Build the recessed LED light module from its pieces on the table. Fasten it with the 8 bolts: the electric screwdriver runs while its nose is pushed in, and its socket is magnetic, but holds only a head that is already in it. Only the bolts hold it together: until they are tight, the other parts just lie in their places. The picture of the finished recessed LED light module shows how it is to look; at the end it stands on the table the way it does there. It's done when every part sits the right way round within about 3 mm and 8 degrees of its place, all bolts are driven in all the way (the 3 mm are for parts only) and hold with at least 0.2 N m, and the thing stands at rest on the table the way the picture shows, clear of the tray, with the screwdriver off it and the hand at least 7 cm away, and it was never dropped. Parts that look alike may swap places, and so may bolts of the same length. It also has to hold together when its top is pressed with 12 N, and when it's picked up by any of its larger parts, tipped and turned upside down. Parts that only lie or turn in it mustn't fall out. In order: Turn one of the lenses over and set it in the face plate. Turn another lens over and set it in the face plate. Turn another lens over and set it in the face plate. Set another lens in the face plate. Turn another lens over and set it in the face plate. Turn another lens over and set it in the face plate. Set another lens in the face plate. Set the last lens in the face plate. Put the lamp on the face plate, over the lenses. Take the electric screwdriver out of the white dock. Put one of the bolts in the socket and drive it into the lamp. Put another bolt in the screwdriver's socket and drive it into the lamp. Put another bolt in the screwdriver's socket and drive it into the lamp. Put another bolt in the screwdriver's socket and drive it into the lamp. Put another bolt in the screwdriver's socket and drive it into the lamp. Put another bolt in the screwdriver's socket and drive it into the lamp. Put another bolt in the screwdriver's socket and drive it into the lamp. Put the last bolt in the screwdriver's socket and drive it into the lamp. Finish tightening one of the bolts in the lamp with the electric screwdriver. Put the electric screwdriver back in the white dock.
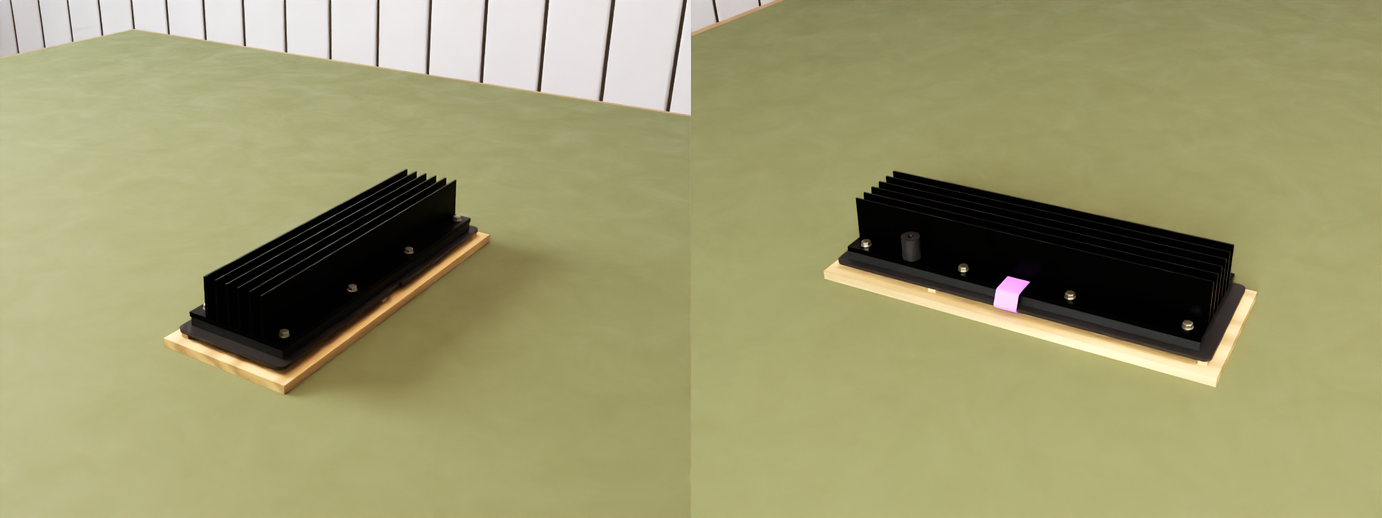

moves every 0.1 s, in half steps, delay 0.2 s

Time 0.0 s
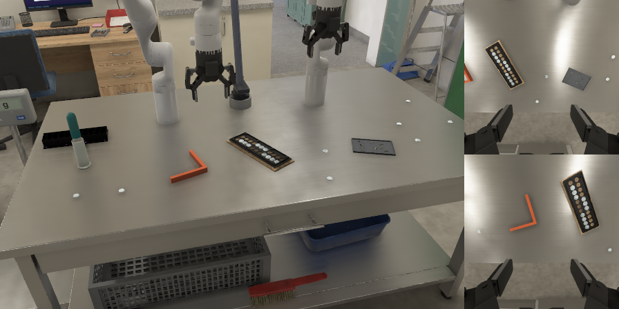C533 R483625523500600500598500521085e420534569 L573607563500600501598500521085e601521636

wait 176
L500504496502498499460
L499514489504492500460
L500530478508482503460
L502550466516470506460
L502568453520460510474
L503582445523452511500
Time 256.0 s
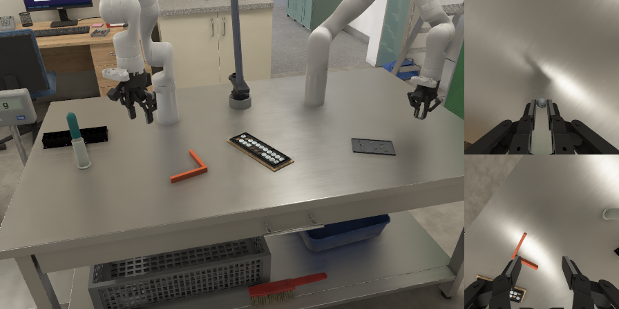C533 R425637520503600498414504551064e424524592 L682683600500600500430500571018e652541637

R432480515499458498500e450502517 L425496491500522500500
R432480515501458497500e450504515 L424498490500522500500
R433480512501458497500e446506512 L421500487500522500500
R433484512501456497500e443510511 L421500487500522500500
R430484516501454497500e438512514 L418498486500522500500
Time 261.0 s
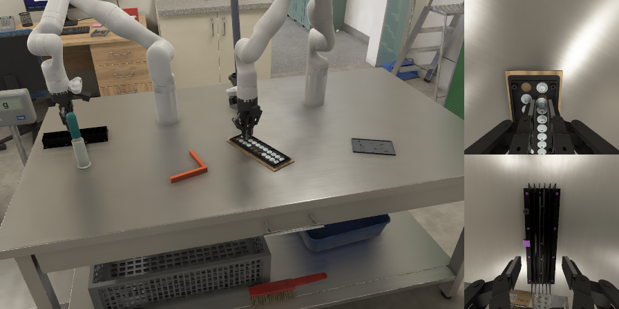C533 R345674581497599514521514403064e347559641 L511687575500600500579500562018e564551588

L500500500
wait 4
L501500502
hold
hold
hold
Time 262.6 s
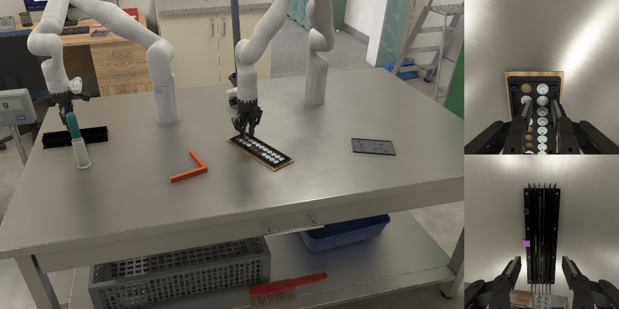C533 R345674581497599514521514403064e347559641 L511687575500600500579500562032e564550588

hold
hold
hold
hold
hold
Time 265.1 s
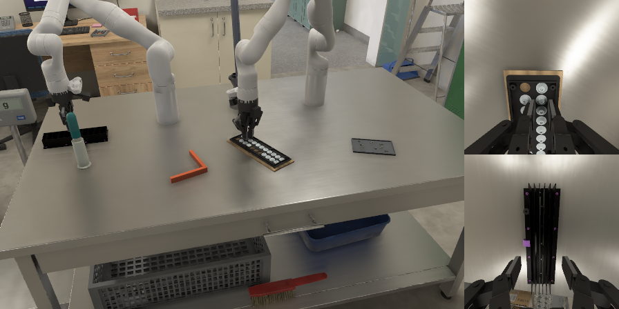C533 R345674581497599514521514403064e347559641 L512687575500600501578500562019e565550588

L503504496
L502508499
L500510500
L498510501
L500510500
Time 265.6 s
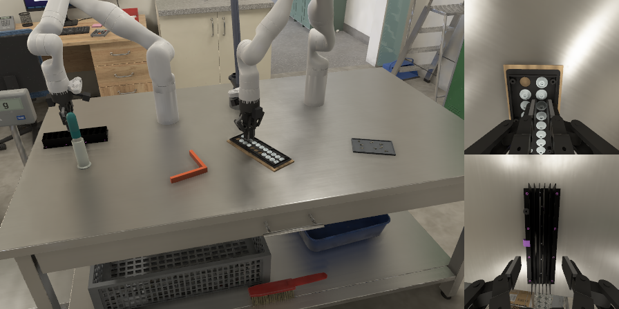C533 R345674581497599514521514403064e347559641 L513687573500600501578500563017e566551587

hold
L503506501
hold
hold
L504502503
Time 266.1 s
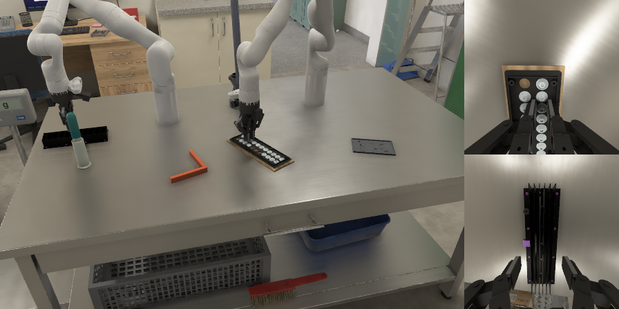C533 R345674581497599514521514403064e347559641 L513688573500600500578500562017e565551587

L502492504
L499480503500502500504
L492474506
L489478510
L491488509
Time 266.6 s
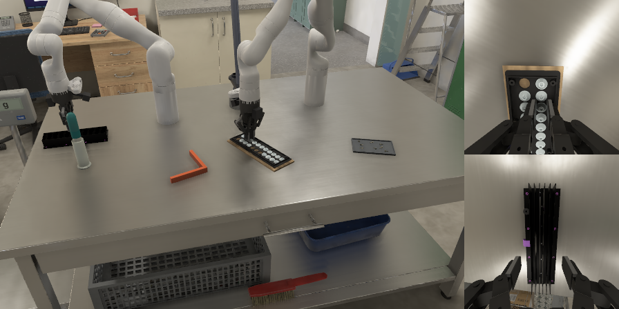C533 R345674581497599514521514403064e347559641 L513687574500600500578500562019e566550587

hold
hold
hold
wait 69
R500506500 L500490500
R499514503e492512502 L503478501
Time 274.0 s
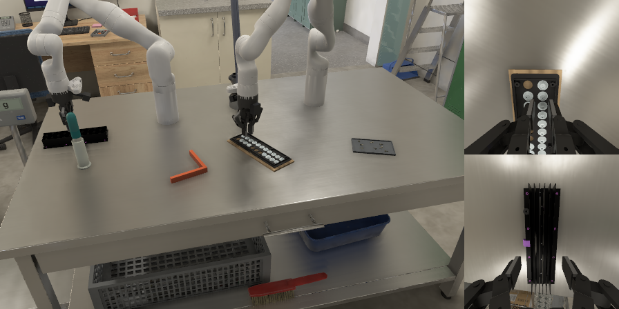C533 R345674581497599514521514403064e347559641 L512684575500600500579500562022e566548589

R500530504500502500500 L527466496500498500500
R499544507 L560464491500496500500
R501546506 L588470485500494500500
R499540507 L598482487502494499489
R498528505499500503500 L606492485502494499500
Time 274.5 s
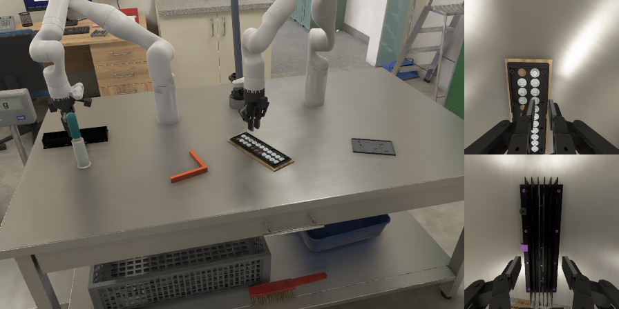C533 R344682582498599514520514403064e344562640 L520677574500600500577501563022e572544592

R500520504 L609496482500494500500
R501510502e494510501 L610500481500494500500
R502504499500500500492 L608502480502492499500
R500500500 L609502482502492499500
R500500500500500500466 L609502482500494500500
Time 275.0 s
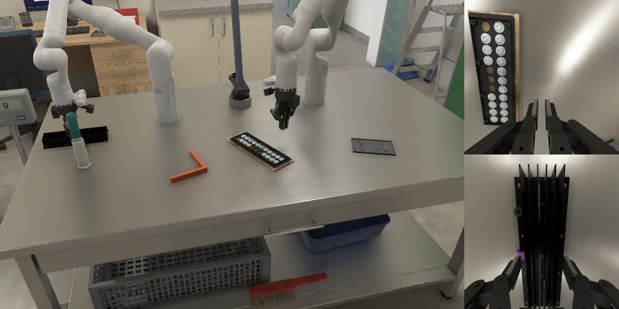C533 R344687583497599514520514403064e342566639 L547675569500600500574500567011e592538597

L609504483500494500500
L611504483500494500500
L613502482500494500500
L611500483500494500500
L609500482502494499500
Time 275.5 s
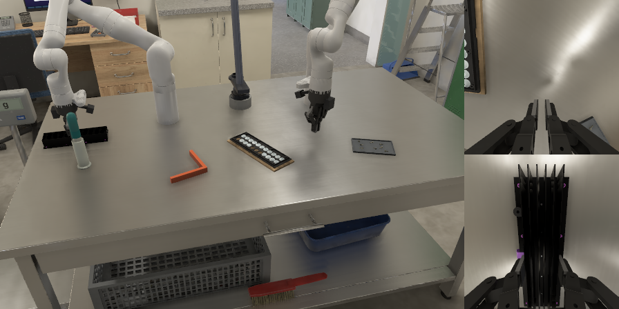C533 R344687583497599514520514403046e341566639 L576676565499600500570500572011e610537603

L610500481501494497500
L609500483499492498500
L609498486500492500500
L609500483500494500500
L609504482500494500500
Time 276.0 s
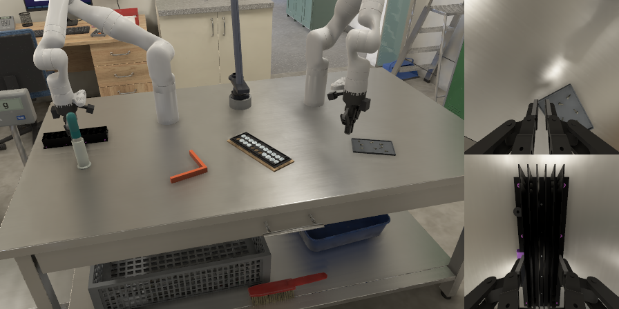C533 R344687583497599514520514403046e341566639 L605676560499600500566500576011e627538609

L604504481499494498500
L595500481499494498500
L570498484
L545502492502498499500
L521502497
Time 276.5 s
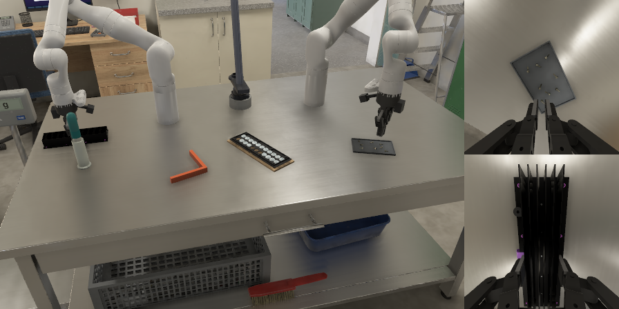C533 R344687583497599514520514403046e341566639 L632676555499600500562501579011e641543614

hold
hold
hold
hold
hold
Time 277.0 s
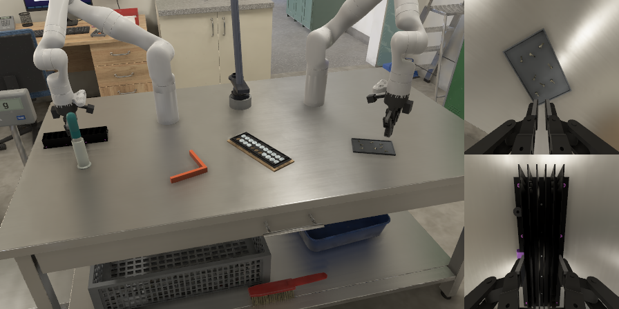C533 R344687583497599514520514403046e341566639 L636676555499600501561500579011e644545614

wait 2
R500492500
R500480500
R503458496
R512434492500502500500
R535426485500508500500
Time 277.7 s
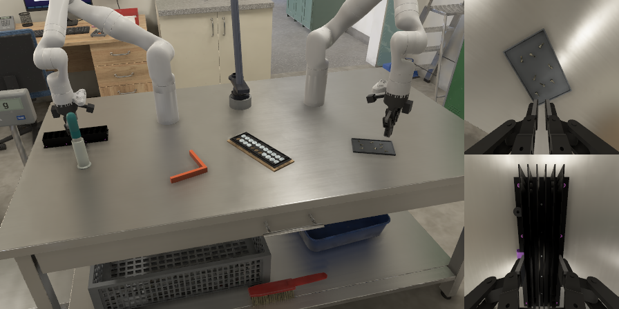C533 R345686583497599514520514403046e342565640 L636676555499600501561500579011e644545614

R562432482498514501500e540448490
R587450478497516499500
R596464479497518499500
R601476479497520499500
R601484481497520499500
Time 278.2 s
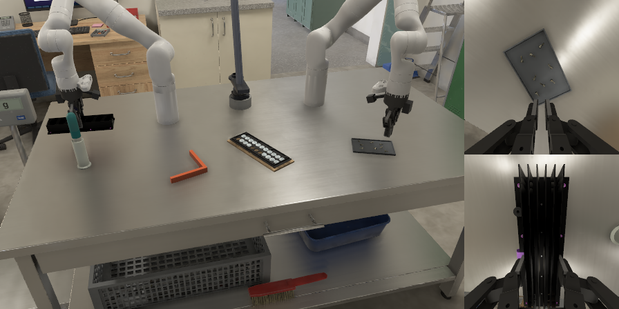C533 R359669579498599512509512401046e354550637 L636676555499600501561500579011e644545614

R603490480497518499500
R604492477497518499500
R604494473497520499500e532472442
R604496473496520497500
R604498473496520497500
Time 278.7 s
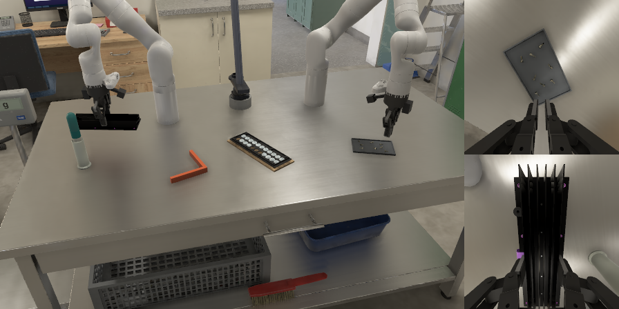C533 R383667574499599511493511401046e363541627 L636676555499600501561500579011e644545614

R603498475497520499500
R605500474497520499500
R607500473497520499500
R606498472496518500500
R604498473496518500500
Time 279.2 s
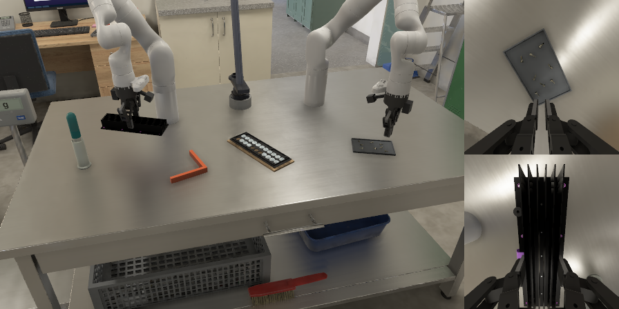C533 R410667568501600509474509404046e375534609 L636676555500600501561500579011e644545614

R605498474497520499500e560492431
R605500474497520499500
R604500477497518499500
R601496479496518500500
R601494479496518500500
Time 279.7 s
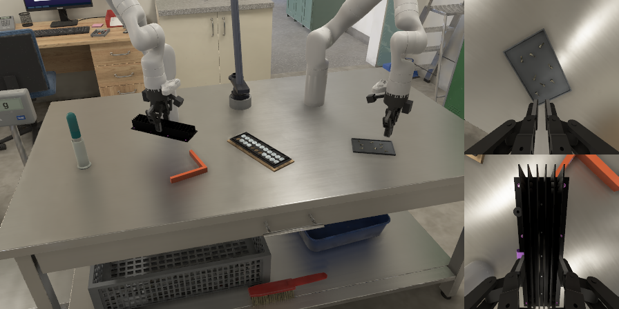C533 R438667561501600507457506410046e393531589 L636676555500600501561500579011e644545614

R599498480496518502500
R598500478498520501500e567512446
R601500474497520499500
R602502472497520499500
R603504473496518502500
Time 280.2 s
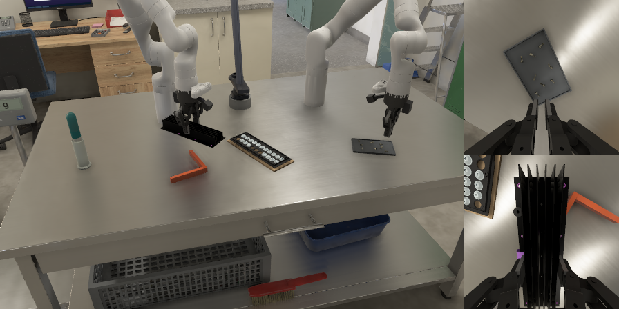C533 R464667555501600504441504419046e412532575 L636676555500600501561500579011e644545614

R602510476496518502500
R604520477496518502500
R595528481498518501500e584536458
R587532483497516499500
R567528488497512499500
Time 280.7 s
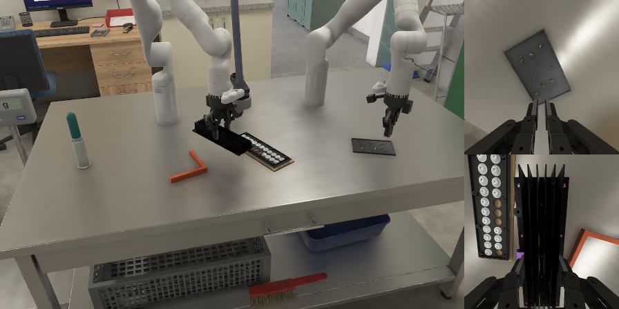C533 R493671548499600502426501432046e439540561 L636676555500600501561500579011e644545614

R547520491498508501500
R525508492
hold
R499498498499500498500
hold
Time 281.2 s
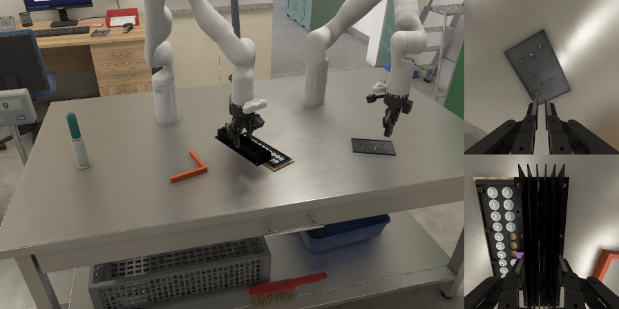C533 R506677546499600501421500439046e449545557 L636676555499600501561500579011e644545614

hold
R500498500
hold
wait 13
R505498502
R513498509
